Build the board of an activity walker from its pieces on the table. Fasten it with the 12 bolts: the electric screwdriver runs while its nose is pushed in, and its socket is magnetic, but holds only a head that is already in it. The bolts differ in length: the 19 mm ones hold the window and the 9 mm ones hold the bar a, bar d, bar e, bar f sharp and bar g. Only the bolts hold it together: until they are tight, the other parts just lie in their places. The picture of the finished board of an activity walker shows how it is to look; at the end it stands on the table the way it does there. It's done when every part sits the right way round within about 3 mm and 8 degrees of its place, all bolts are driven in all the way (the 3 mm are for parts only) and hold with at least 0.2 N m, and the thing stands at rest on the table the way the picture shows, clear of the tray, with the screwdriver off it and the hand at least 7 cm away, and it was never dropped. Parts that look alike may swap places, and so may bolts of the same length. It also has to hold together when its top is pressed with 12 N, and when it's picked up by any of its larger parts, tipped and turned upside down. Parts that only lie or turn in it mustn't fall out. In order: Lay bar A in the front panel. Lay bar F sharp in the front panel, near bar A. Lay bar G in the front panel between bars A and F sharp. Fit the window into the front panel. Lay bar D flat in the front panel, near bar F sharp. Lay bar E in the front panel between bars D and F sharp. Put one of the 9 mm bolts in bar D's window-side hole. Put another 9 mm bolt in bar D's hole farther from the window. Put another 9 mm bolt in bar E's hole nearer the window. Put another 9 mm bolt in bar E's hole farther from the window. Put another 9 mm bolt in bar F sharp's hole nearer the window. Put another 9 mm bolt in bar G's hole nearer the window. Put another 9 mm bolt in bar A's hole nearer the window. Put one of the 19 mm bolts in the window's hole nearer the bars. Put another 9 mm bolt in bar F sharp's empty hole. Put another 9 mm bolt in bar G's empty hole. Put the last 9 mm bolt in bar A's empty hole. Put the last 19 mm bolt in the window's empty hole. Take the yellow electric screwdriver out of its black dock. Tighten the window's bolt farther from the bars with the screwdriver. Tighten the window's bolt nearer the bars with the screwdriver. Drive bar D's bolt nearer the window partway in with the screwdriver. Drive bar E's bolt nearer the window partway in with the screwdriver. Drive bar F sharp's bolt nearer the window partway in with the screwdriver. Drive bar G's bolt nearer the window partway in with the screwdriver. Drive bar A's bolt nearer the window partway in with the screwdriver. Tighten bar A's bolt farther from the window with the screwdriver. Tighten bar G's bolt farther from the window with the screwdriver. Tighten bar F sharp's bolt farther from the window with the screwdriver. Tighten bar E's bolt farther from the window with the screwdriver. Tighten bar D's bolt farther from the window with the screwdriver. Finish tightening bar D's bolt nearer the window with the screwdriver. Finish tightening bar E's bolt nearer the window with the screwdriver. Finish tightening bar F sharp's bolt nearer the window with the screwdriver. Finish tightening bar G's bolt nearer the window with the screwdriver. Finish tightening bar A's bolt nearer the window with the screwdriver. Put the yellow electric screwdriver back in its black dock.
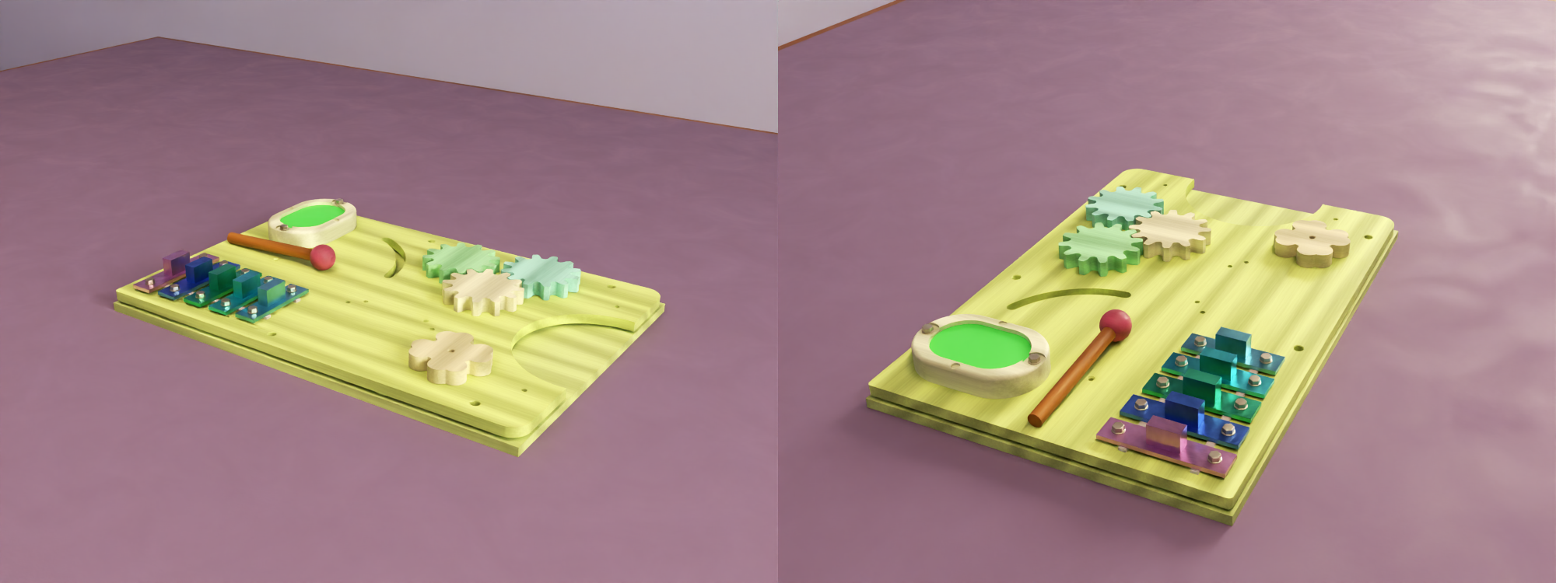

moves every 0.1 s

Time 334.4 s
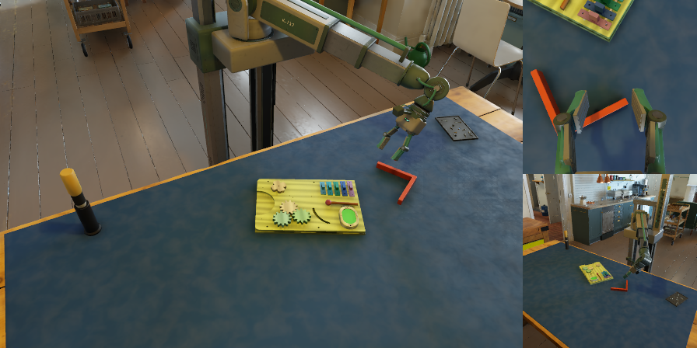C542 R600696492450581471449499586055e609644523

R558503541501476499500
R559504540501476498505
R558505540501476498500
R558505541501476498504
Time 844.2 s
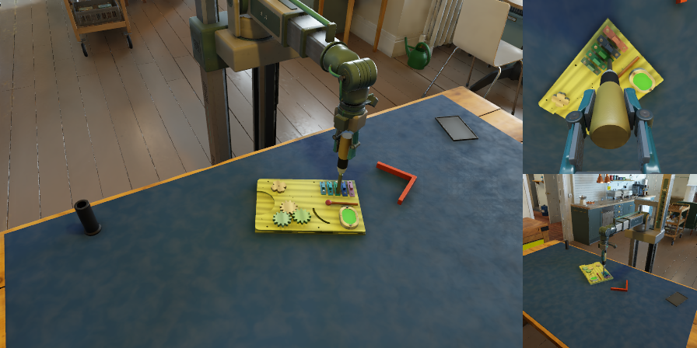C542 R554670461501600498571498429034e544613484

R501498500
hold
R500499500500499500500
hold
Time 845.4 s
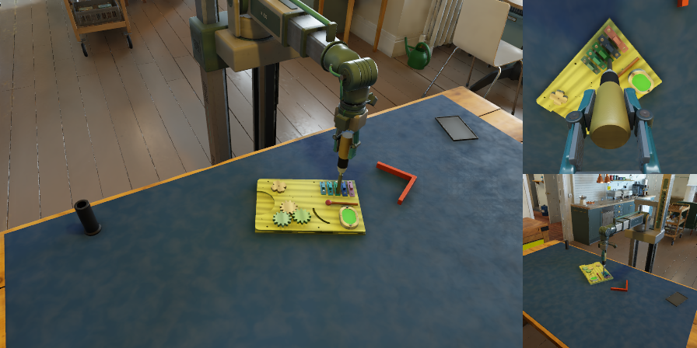C542 R554669461501600498573499431034e544612484

hold
hold
hold
hold
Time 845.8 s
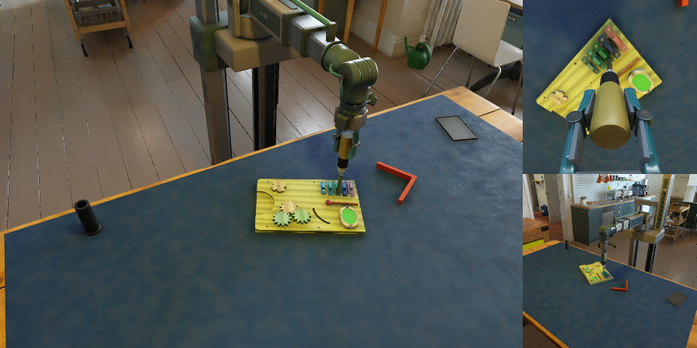C542 R554669461501600498573499431034e544612484

hold
hold
hold
hold
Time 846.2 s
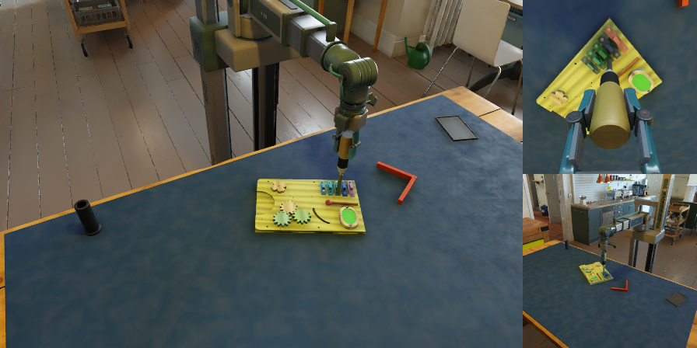C542 R554669461501600498573499431034e544612484

hold
hold
hold
hold
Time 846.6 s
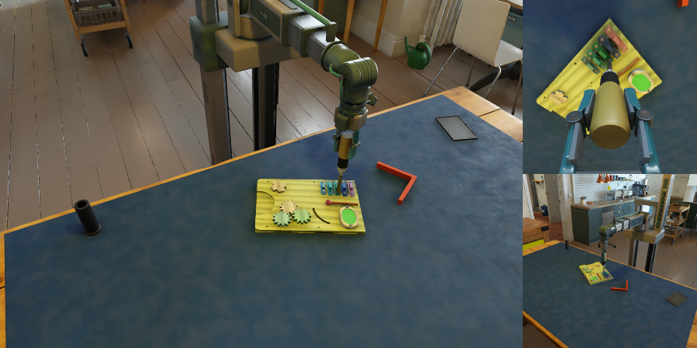C542 R554669461501600498573499431034e544612484

hold
hold
hold
hold
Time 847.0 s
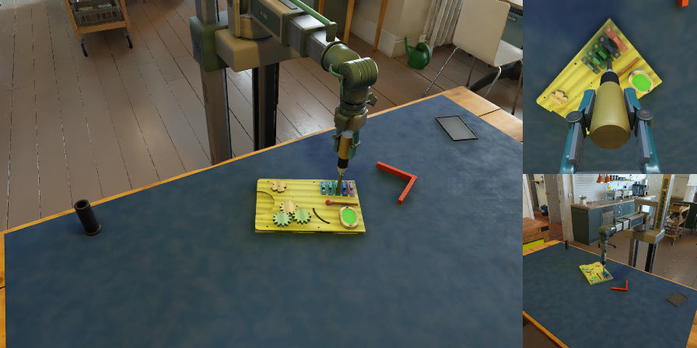C542 R554669461501600498573499431034e544612484

hold
hold
hold
hold
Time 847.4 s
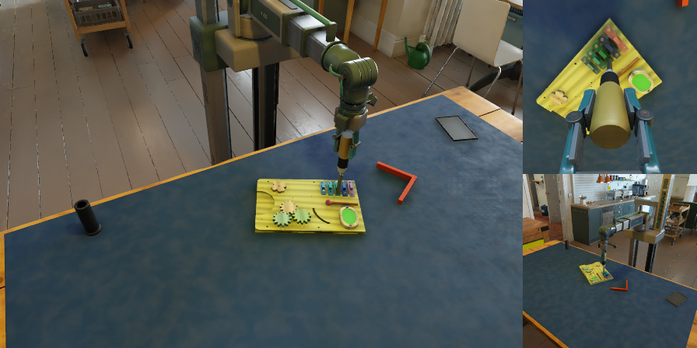C542 R554669461501600498573499431034e544612484

hold
hold
hold
hold
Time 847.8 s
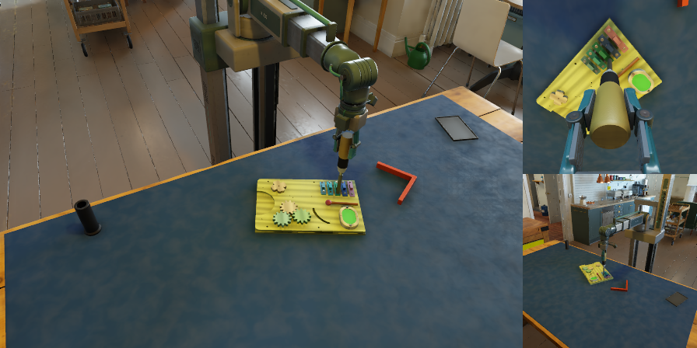C542 R554669461501600498573499431034e544612484

hold
hold
hold
hold
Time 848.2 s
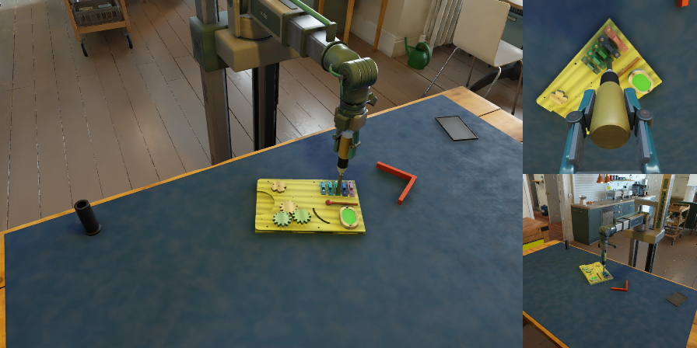C542 R554669461501600498573499431034e544612484

hold
hold
hold
hold
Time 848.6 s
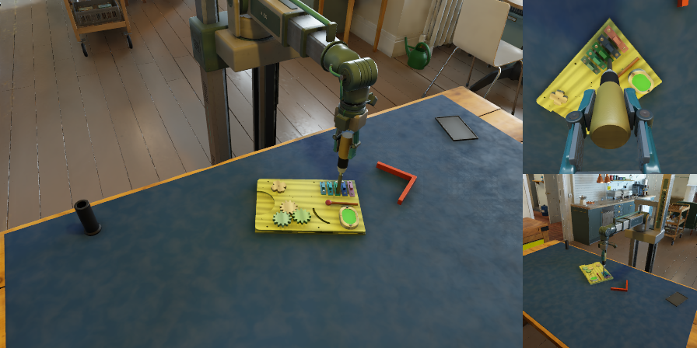C542 R554669461501600498573499431034e544612484

hold
hold
hold
hold
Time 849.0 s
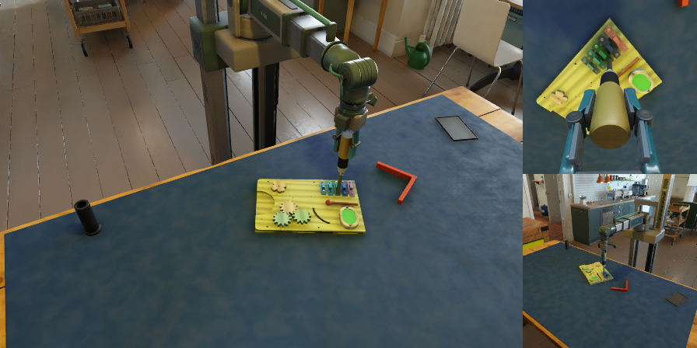C542 R554669461501600498573499431034e544612484

hold
hold
hold
hold
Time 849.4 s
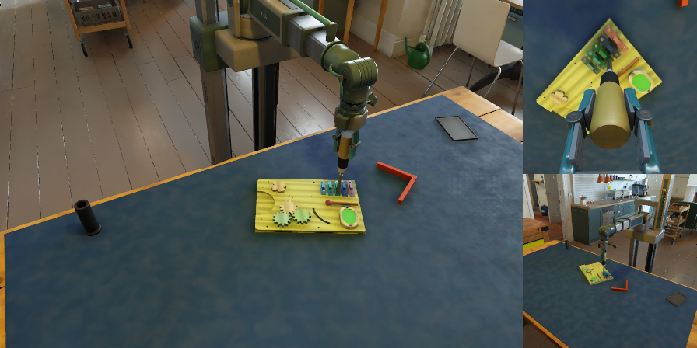C542 R554669461501600498573499431034e544612484

R498500501499500499500
R494500504497501496500
R490500508495501493500
R487501512492500491500
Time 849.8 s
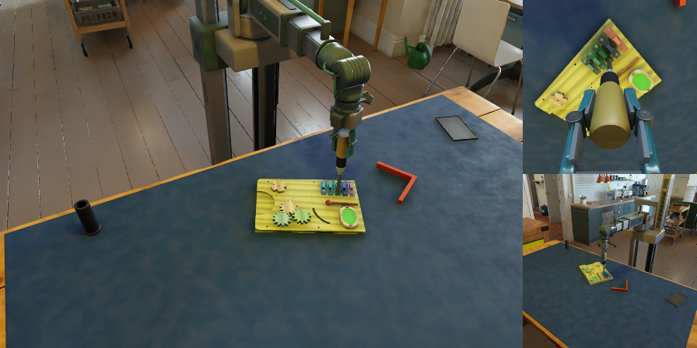C542 R552670462505600495572492431034e541612487

R486502514491500490500
R485503515490500490500
R485504514490500490500
R485505514490500490500
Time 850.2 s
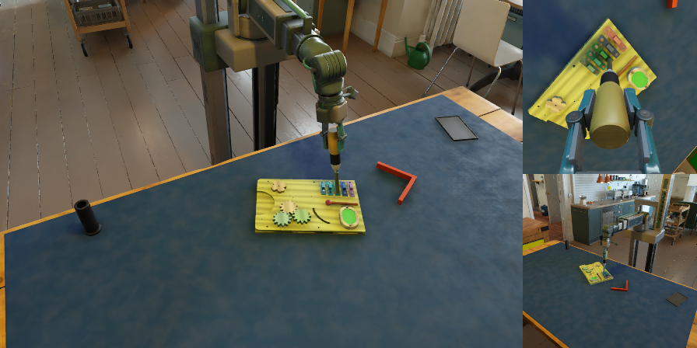C542 R547671467518597483570475433034e530614499

R485505513491500490500
R487505512491500491500
R489504510493500492500
R493499507495500495500
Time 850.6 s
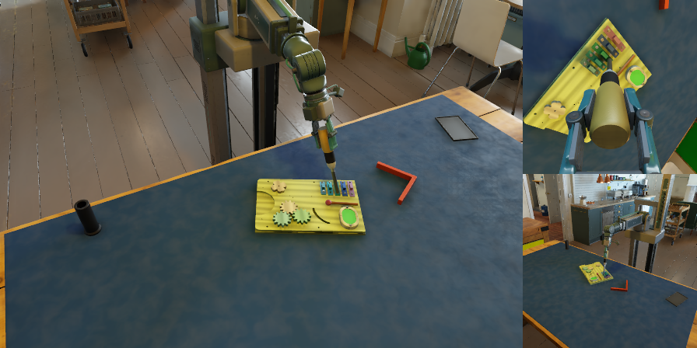C542 R542672471528592473567461436034e520618510

R497493502499500499500
R502486495504500504500
R506481488508500509500
R509480482512500512500
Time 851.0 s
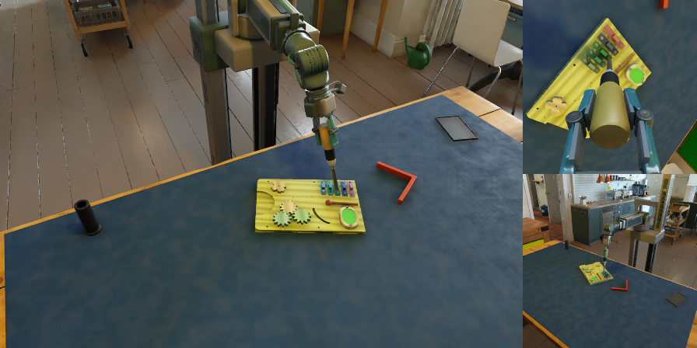C542 R543668470523595477568468435034e521615508

R510481478514500514500
R511485477515500515500
R511490478514500515500
R509494482511500512500
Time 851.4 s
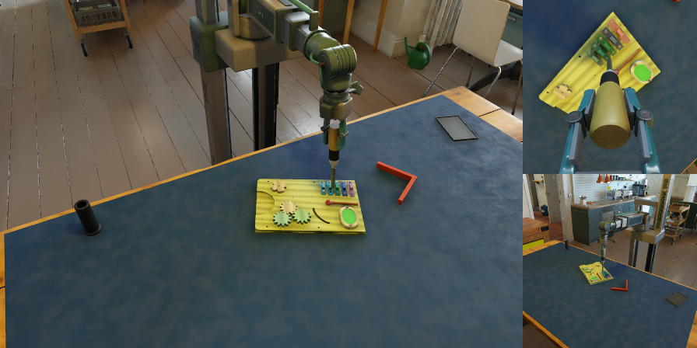C542 R547663462506600494572492431034e533608491

R507496488508500509500
hold
hold
hold
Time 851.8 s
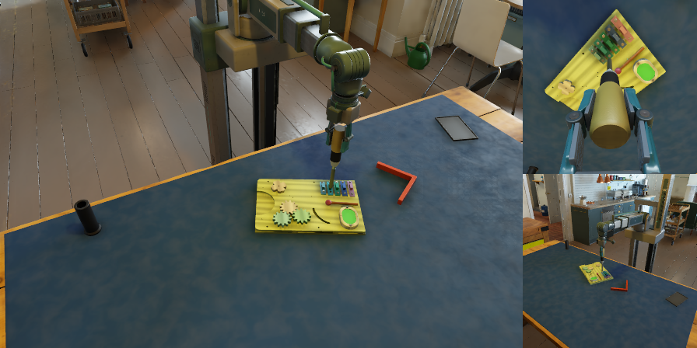C542 R548663460500600500572500431034e539607483

R500499500
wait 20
R500501500
R501505500501500500500
R501508500
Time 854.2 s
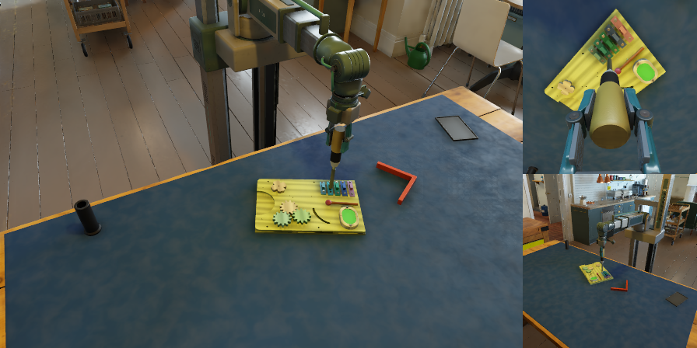C542 R548663460500600500572499431034e539607483

R502510501
R502509501
R502507501
R501504500501500500500
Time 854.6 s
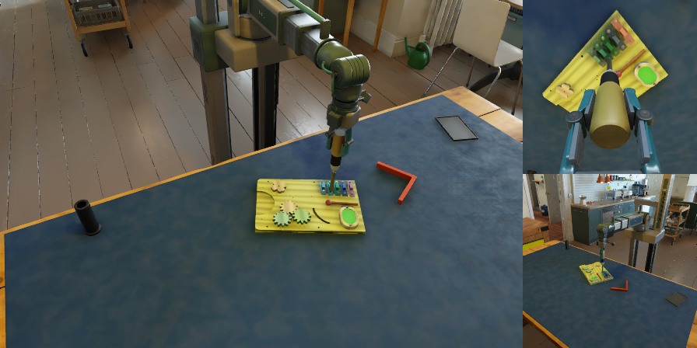C542 R548667460500600500572500431034e539610483

R500503500
R500503500
R500503501
R500503500500504500500
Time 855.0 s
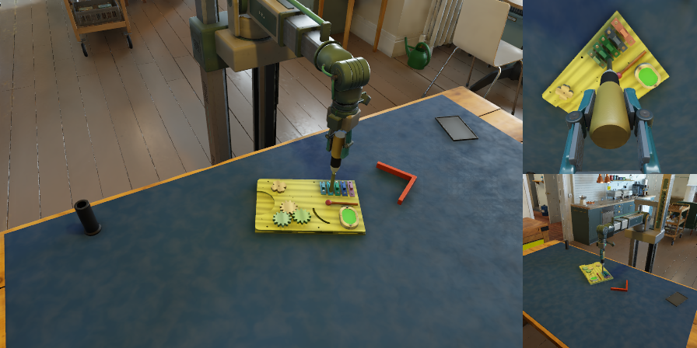C542 R549668460500600501572501431034e539611482

R499501500500511500500
R499501500500519500500
R499501500500523500500
R499501500500525500500
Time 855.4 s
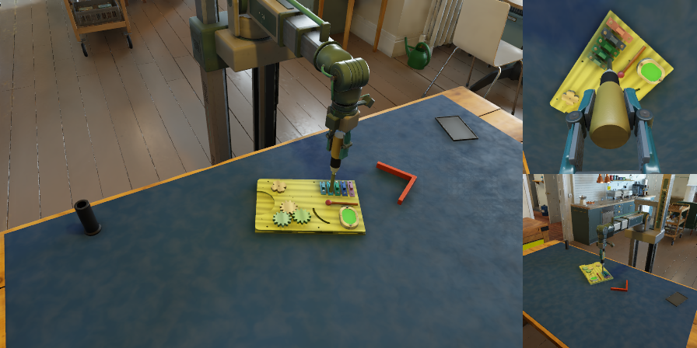C542 R548669460501600501559501419034e539612482

R499501501500525500500
R499500501500525500500
R499499501500525500500
R500499501500525500500
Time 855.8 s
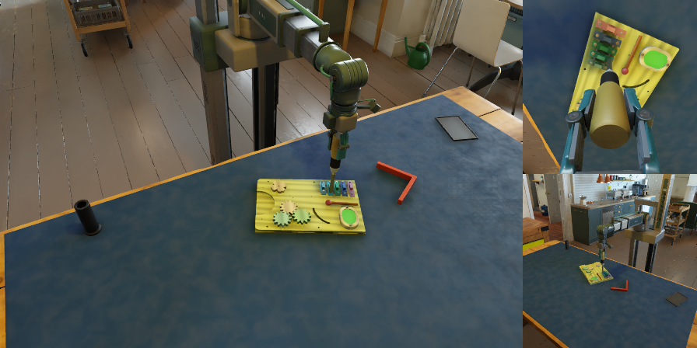C542 R548669460501600501533501406034e539612483

R499499501500525500500
R499499501500525500500
R499499501500525500500
R500499500500521500500
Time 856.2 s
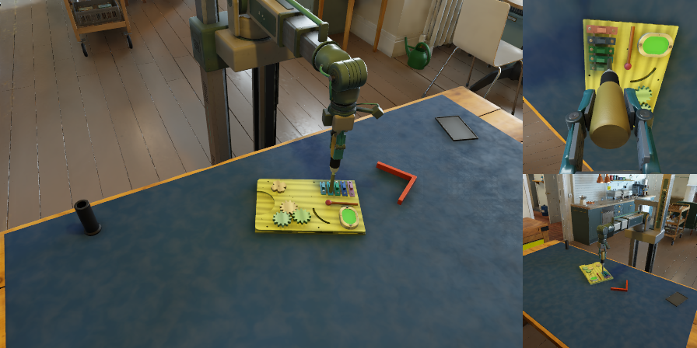C542 R548669461501600501503501400034e538612483

R500499500500513500500
hold
R500499500
hold
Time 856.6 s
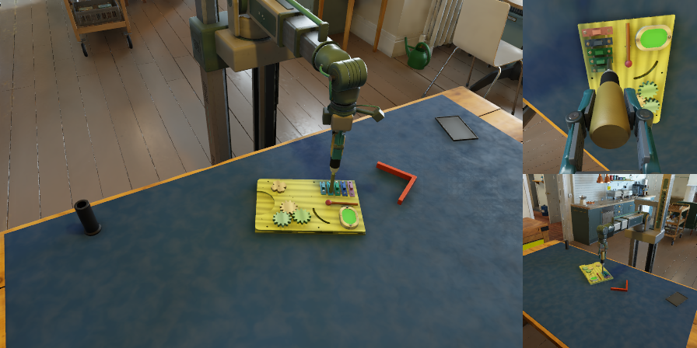C542 R548669461501600501492501400034e538612483

hold
hold
hold
hold
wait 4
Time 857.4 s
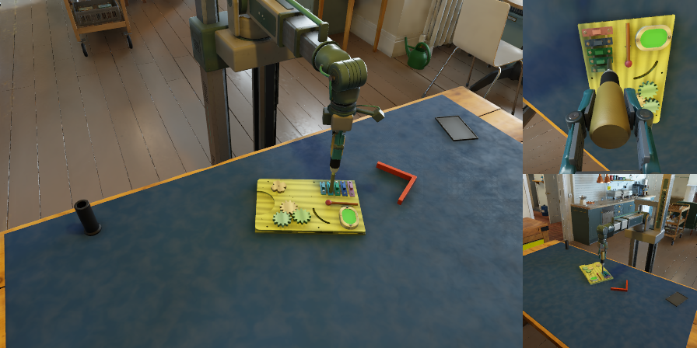C542 R548669461501600501492501400034e538612483

hold
R500500500
R500501500
R500503500
R500504500500499500500
R500505500500493500500
